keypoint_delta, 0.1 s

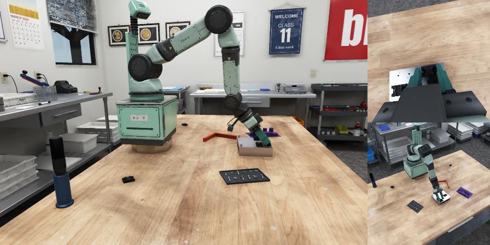R 347 310 1006, 63 77 -10, -16 0 -99, 37. Camera 372, 0 22 98, 100 2 0

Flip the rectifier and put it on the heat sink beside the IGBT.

R500503500498501491501501510
